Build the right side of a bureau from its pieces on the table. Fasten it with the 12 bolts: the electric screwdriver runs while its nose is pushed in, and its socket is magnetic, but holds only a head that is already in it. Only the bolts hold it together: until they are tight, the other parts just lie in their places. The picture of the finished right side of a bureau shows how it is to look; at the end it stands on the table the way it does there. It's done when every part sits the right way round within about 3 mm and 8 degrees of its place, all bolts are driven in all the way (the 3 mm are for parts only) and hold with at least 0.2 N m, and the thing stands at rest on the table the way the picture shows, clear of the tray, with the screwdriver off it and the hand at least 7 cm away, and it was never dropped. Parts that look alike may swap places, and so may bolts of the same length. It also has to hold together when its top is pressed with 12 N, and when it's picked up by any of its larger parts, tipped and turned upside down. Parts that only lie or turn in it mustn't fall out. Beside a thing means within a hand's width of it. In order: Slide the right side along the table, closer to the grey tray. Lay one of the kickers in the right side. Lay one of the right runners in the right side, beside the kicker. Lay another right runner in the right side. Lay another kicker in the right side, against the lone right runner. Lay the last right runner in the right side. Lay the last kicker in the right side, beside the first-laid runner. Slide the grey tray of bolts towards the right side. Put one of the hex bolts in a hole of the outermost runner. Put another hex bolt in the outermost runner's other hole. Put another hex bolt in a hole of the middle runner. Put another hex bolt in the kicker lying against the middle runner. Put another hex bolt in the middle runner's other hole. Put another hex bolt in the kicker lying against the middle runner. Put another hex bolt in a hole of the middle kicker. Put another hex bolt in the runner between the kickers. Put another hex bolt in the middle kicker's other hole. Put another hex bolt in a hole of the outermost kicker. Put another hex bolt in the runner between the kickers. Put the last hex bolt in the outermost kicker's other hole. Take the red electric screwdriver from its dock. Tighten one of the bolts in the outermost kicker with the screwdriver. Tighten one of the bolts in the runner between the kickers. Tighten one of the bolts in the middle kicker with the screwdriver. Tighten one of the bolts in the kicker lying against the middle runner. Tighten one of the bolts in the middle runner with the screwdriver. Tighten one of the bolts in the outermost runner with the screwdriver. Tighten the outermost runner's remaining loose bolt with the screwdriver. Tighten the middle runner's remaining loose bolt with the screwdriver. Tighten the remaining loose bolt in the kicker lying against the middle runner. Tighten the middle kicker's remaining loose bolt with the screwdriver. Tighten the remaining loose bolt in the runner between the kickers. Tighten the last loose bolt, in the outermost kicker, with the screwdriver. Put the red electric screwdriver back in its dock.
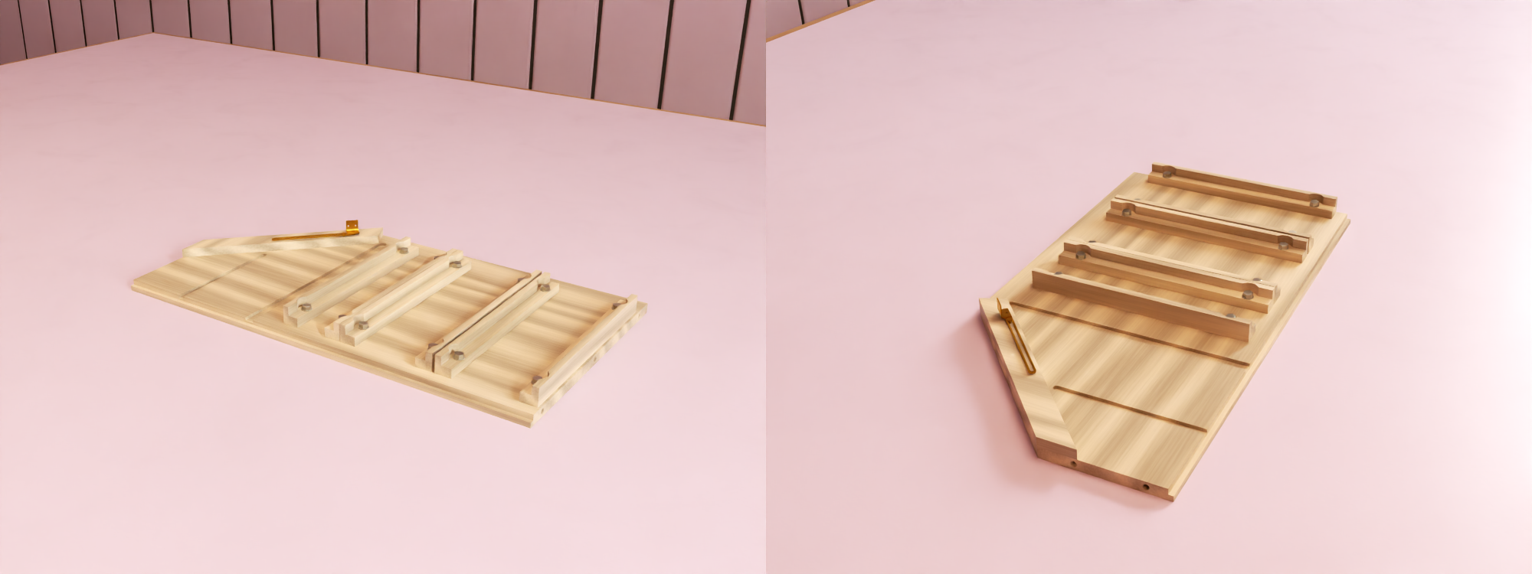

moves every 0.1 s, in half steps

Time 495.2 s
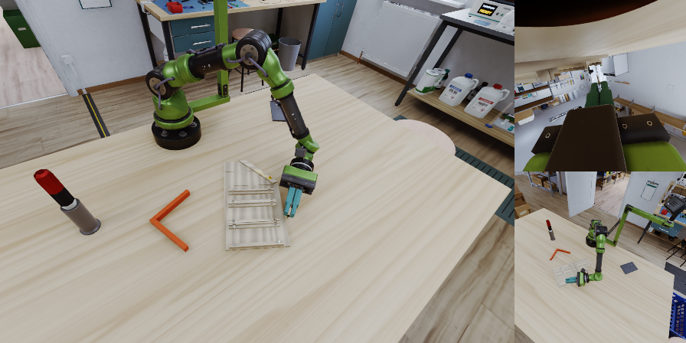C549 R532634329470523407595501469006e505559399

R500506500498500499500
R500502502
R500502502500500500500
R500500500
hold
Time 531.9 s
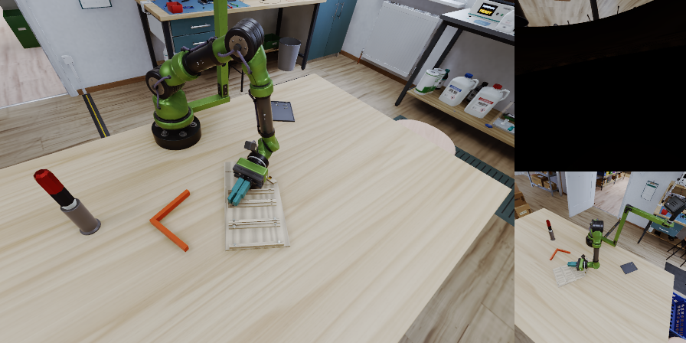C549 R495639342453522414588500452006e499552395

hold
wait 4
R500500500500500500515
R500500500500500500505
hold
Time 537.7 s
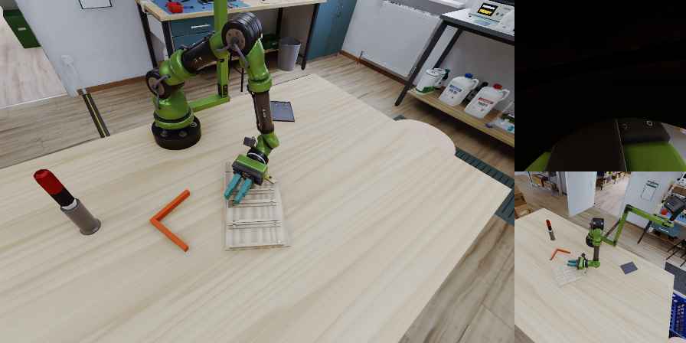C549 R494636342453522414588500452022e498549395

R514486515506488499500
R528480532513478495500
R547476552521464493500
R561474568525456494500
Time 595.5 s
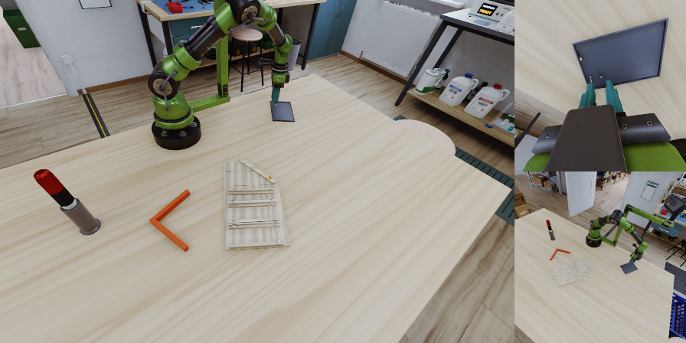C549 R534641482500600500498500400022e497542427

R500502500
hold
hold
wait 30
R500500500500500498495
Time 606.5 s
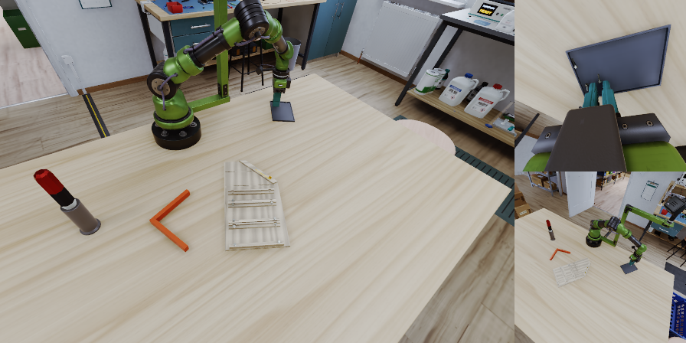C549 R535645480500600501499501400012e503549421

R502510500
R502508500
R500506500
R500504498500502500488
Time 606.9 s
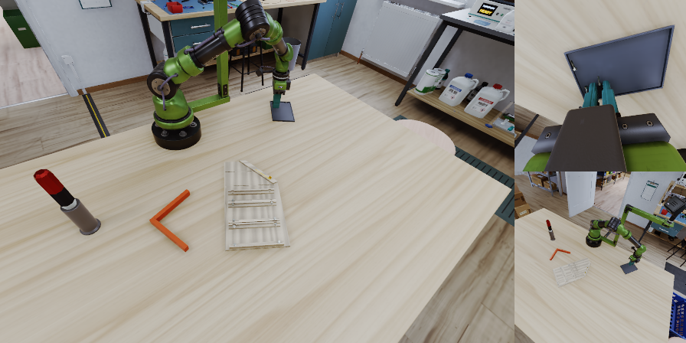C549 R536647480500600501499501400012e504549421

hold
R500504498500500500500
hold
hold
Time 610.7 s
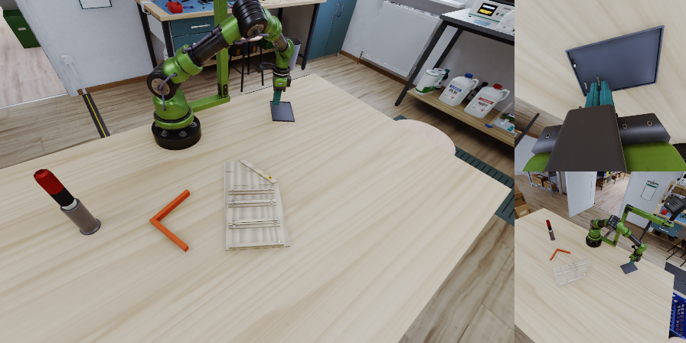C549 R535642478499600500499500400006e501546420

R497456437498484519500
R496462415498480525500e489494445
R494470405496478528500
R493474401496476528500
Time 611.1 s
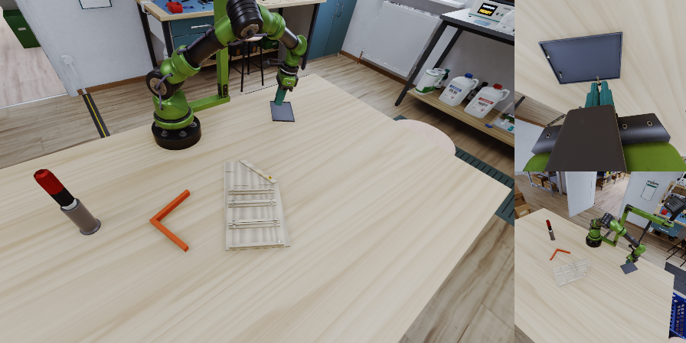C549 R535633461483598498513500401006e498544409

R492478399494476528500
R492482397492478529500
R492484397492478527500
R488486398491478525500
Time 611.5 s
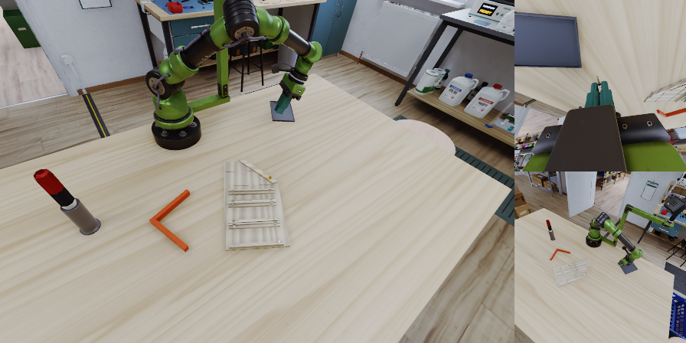C549 R533629439465593490530501404006e496544403

R485490395489478523500e496502482
R485492395489478523500
R485492395489478523500
R484492397487478524500
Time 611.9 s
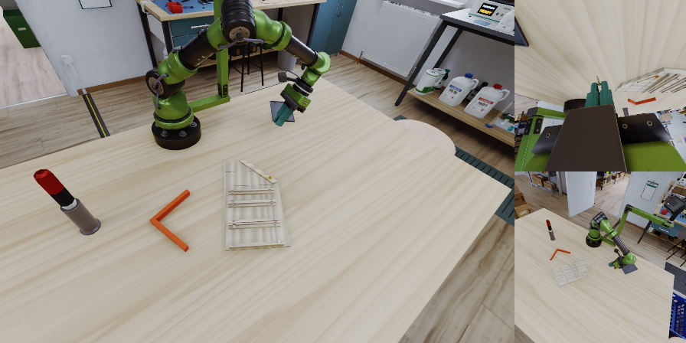C549 R530627417452585477545501410006e495544400

R477494396485478522500
R473496397485478522500
R469498396484478520500
R466500399484480520500e490496486
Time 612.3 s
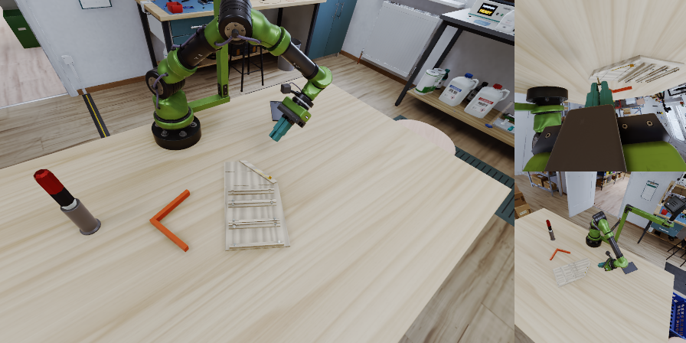C549 R524626395444573460558500419006e493542399

R462502402484478520500
R458504403482478521500
R456504403482478519500
R455508408482478519500
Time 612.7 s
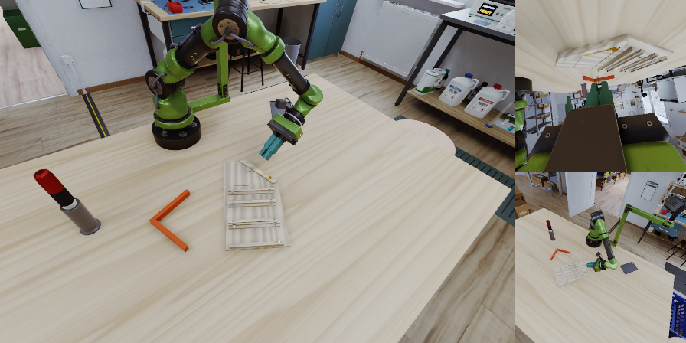C549 R515627373442558443570500429006e491542396

R452512411479476517500e494504483
R449518414477476518500
R450522421477476516500
R455524431481478515500
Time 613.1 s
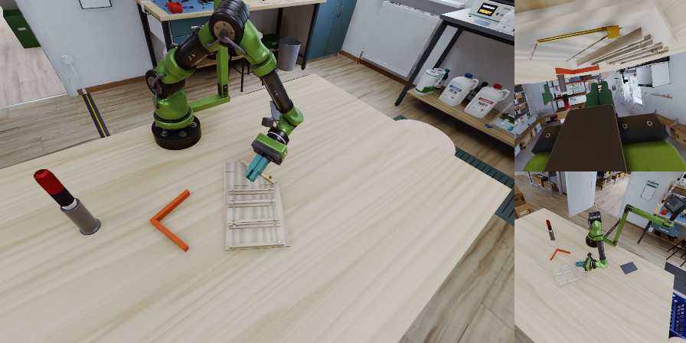C549 R504630354447540425582500442006e491543393

R470524454488486509500
R487522479493494504500
R494514493
hold
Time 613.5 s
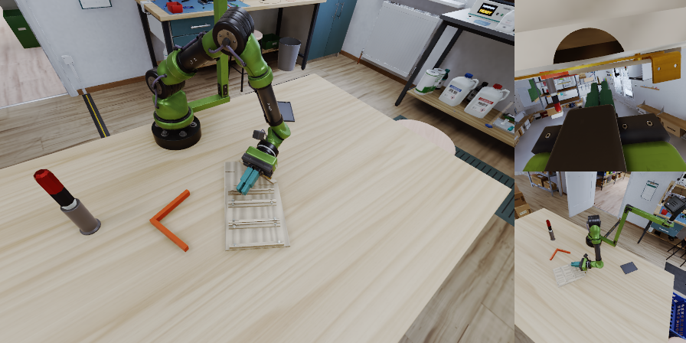C549 R500635348451533419585500448006e493547391

R500500500500500500500
hold
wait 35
R493500504
R482502510
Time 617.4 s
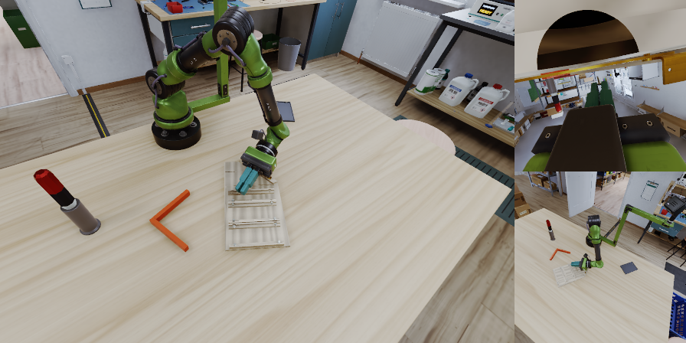C549 R500635348451533419585500448006e493547391

R475504516
R472506519e494498493
R475508516
R484512510
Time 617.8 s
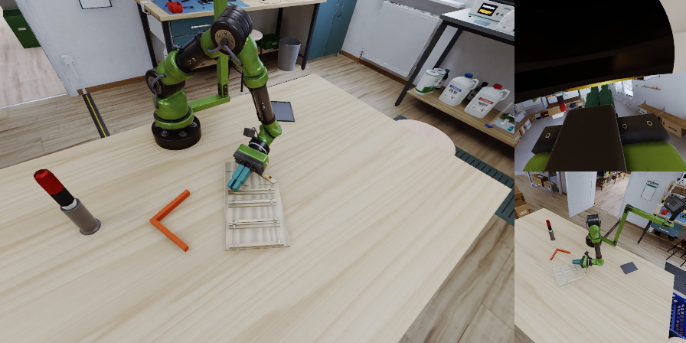C549 R494636352451533419585500448006e492546390

R495514503
R498512500
R500508500
R500506500
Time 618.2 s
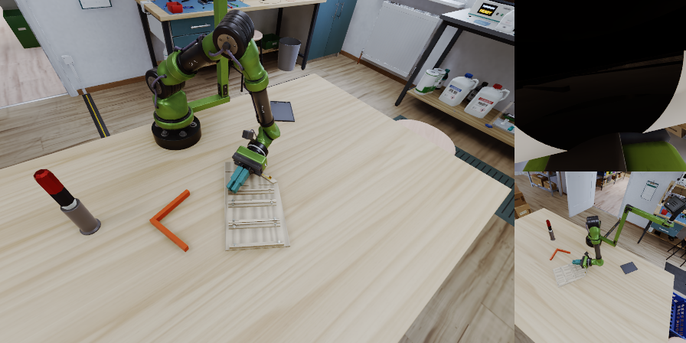C549 R493638352451533419585500448006e493548389

R500504500
R500504500
R500504500
hold
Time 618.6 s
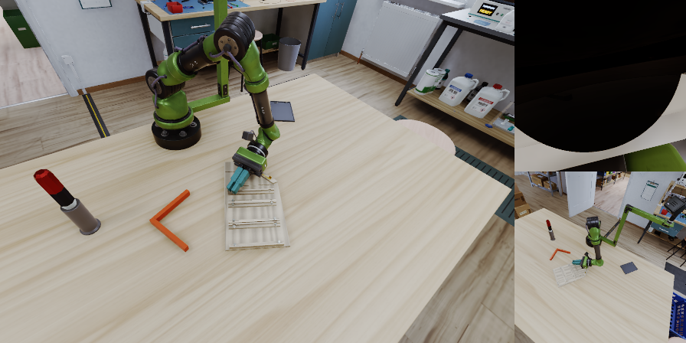C549 R493639352451533419585500448006e494549389

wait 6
R500502500
hold
R500502500
hold
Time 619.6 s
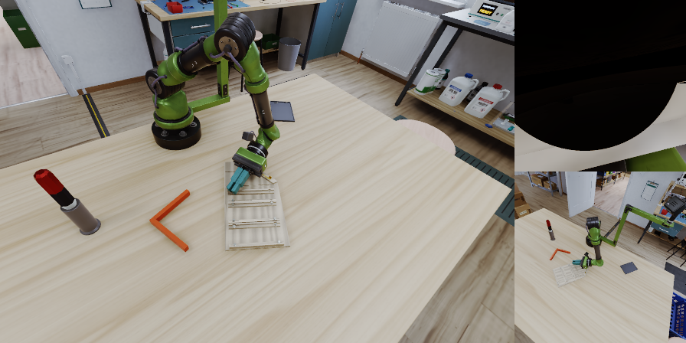C549 R493640352451533419585500448006e494549389

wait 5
R500500500500500500514
R500500500500500500505
hold
hold
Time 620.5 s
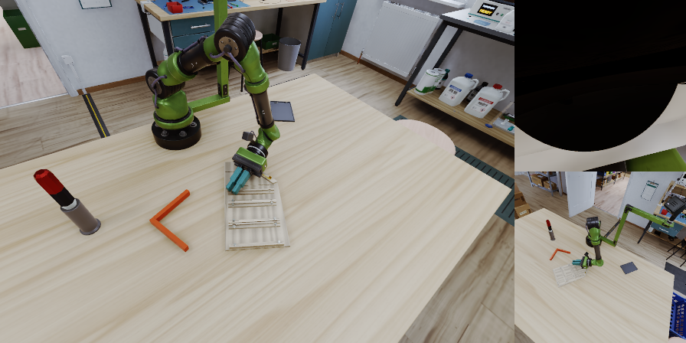C549 R493640352451533419585500448011e494549389

R500500500500500500506
R498494500
R498488500500500500511
R497484503
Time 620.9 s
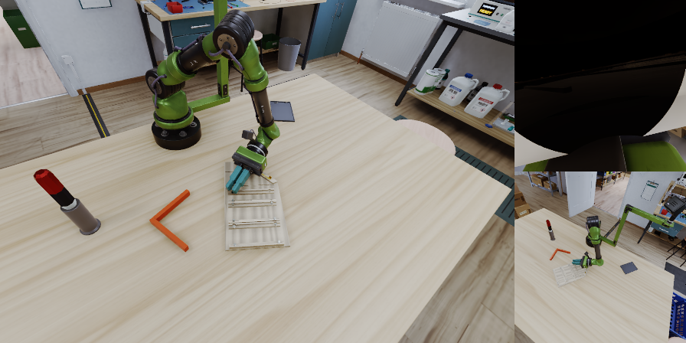C549 R493639352451533419585500448011e493548389

R497484503
R498490500
hold
hold
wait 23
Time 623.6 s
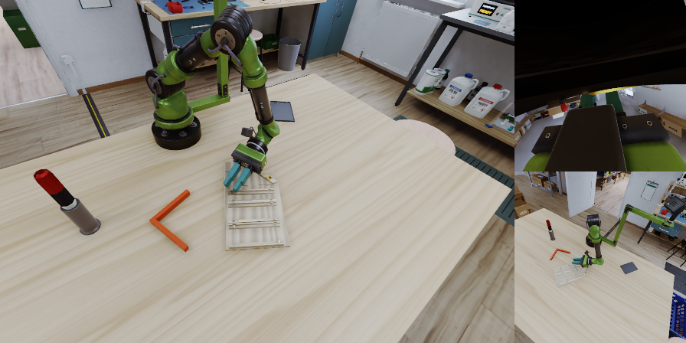C549 R493636353451533419585500448022e492546390

R500498502500498500500
R509488510500492500500
R518478523500484500500
R535472543500470500500
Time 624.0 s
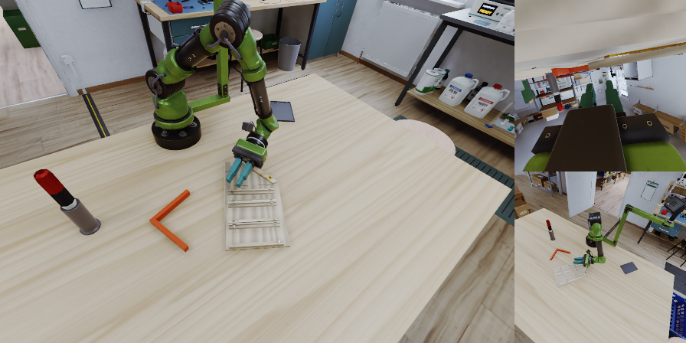C549 R495633356458533415590500456022e491543393

R552470564500456500500
R560474578500448500500e496474554
R561478584500446500500
R558482587500446500500
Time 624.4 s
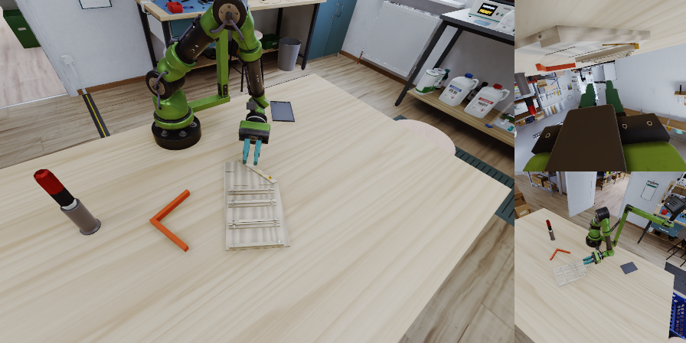C549 R508628373494533406600500493022e491538404

R559486591500448500500
R555490594500450500500
R551492595500450500500e502496545
R546496598500450502500
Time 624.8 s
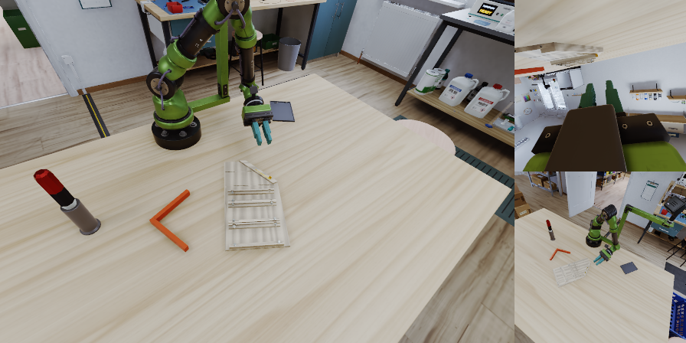C549 R519625394530533410595500531022e491535416

R543498601505452503500
R543498603512450507500
R540498606518450514500
R536502607524450523500e459470483
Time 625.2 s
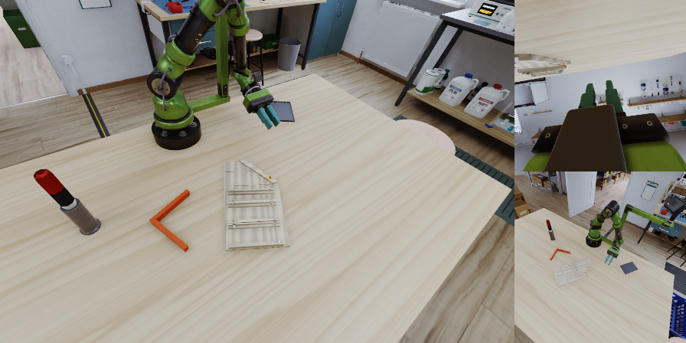C549 R528625417557544431577502564022e487532422

R532506608529448528500
R530508608528448532500
R527510607527450537500
R525512605524452542500e489498462
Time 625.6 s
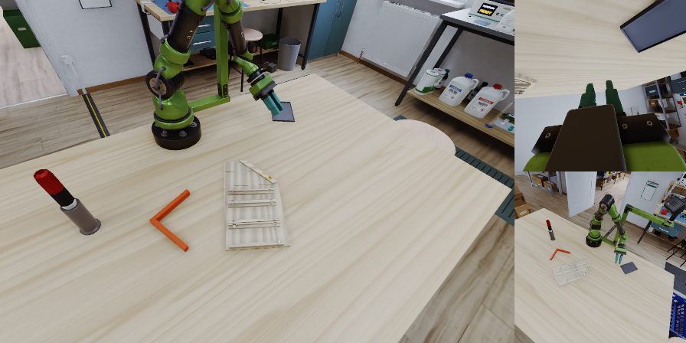C549 R534627440562571465547502588022e479527416

R521514606523456546500
R519518606522464548500
R517520605520470549500
R514526603516478550500
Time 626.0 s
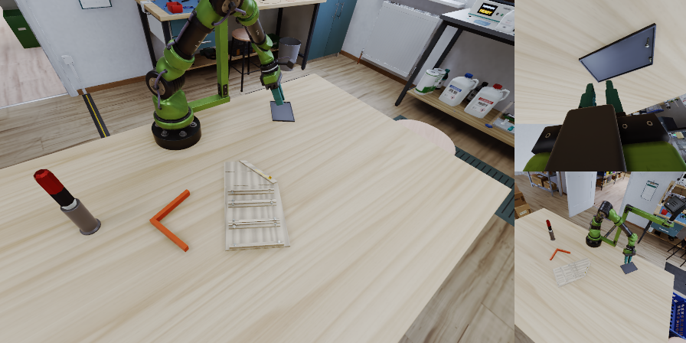C549 R538631463538592491522501597022e486533410

R513532600514486552500
R512538594512494551500e587590531
R507538583511498545500
R503536555507498531500
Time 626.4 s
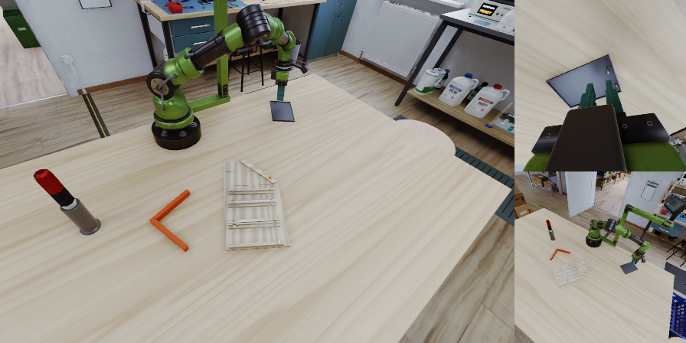C549 R540637480507600499518500598022e504551417

R502528526503498514500
R502516508501500504500
hold
hold
hold
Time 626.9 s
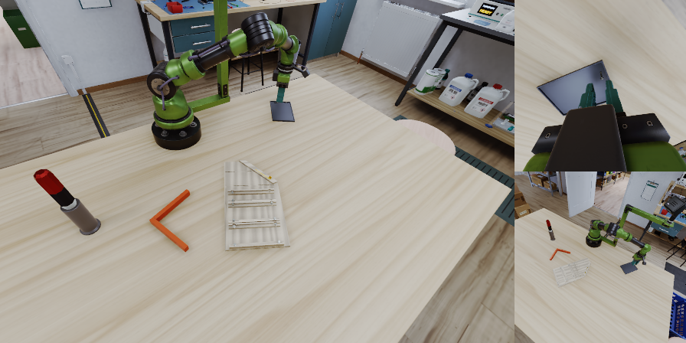C549 R540641484500600500518500598022e507555419

hold
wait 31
R502504501506500499492
R503510505516498496500
R502514508520498497490
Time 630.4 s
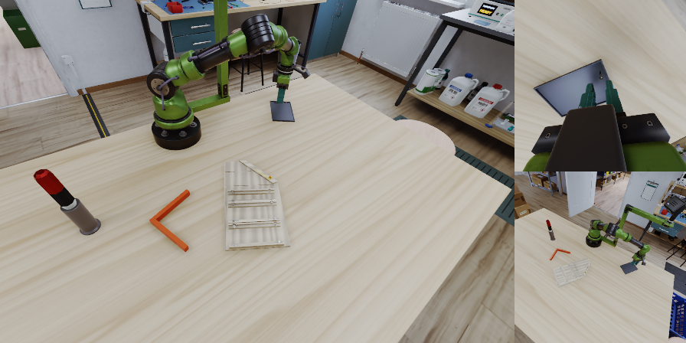C549 R541642484501600506517494598022e508556417

R501516506516498498500
R501514504510498498500
R500512502
R500512500
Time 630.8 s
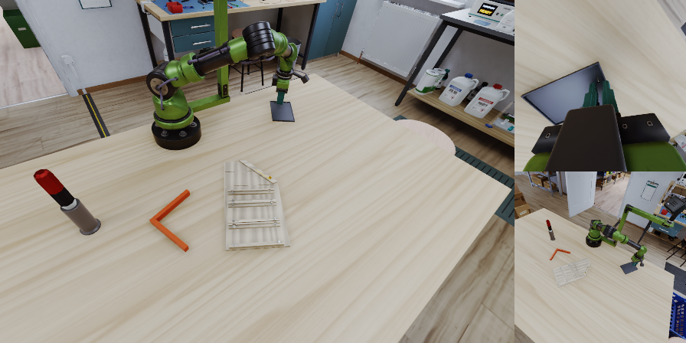C549 R541645485503599514516486598012e508558413

R500510498
R500506500
hold
R500502500500500500488
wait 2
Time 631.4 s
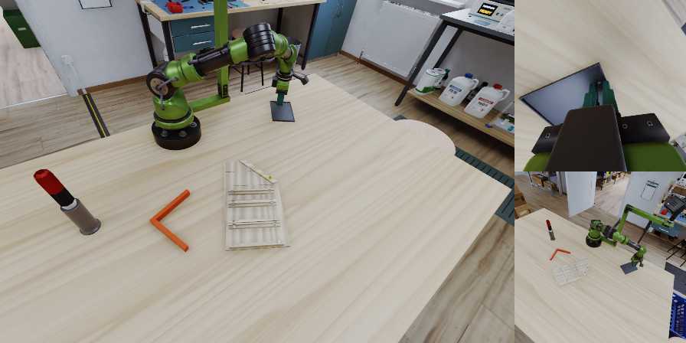C549 R541646485502599514516486598013e509559413

hold
hold
R500504498
hold
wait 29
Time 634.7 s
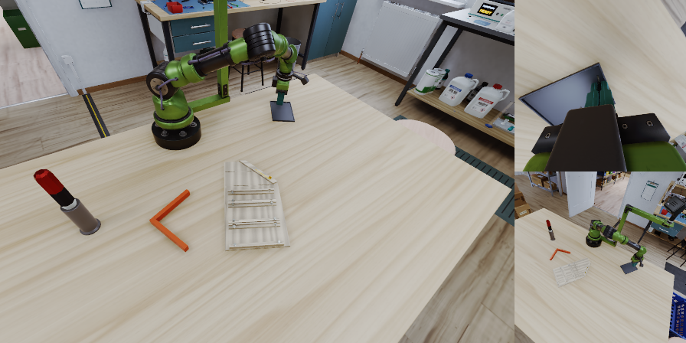C549 R541646485502599514516486598006e509559413

R500496498
R500482498
R502464491500504498500
R506454474497512495500
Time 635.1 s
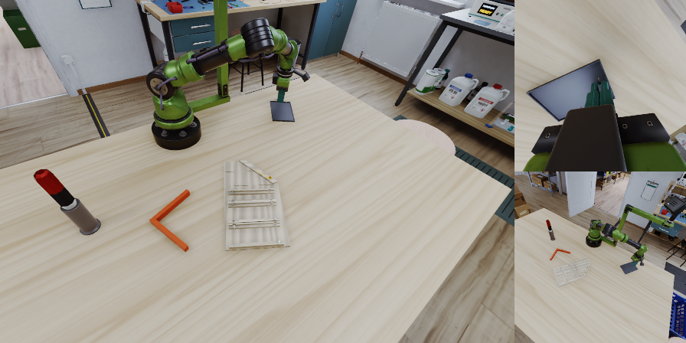C549 R541641483504599513518486597006e507556412

R510454448495524489500e466456469
R514460421491536481500
R514466404489542478500
R515470398484544477500
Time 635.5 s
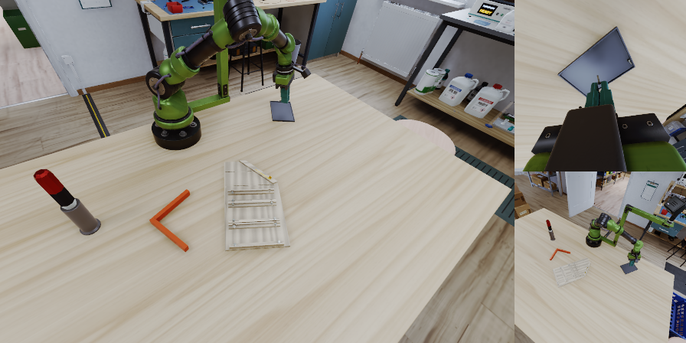C549 R544633466520598503542488590006e497544405

R514474396483546479500e447450486
R512478394483546479500
R509484393481544482500
R507486391479544482500
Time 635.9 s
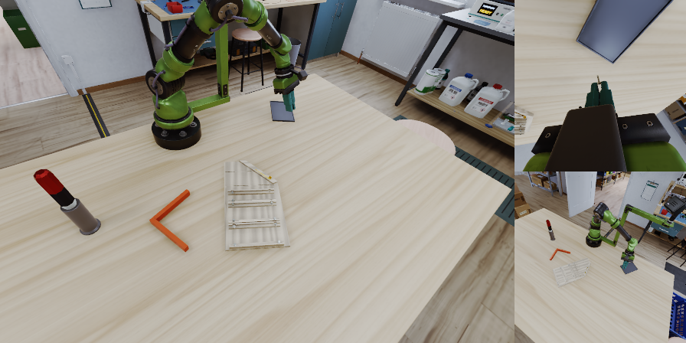C549 R546629443532593482568491573006e486534403

R503488390478544485500
R498488389478544487500e481484505
R496490390477544489500
R494494390475544490500
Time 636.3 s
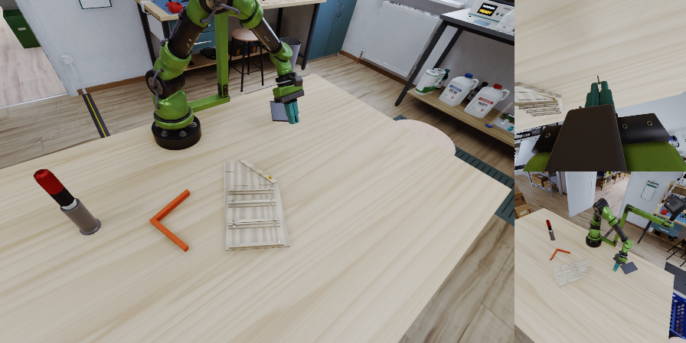C549 R546626419530585456588493548006e481530405

R491494391475544491500
R486496390474544494500
R482496391474544496500
R481498394473544498500
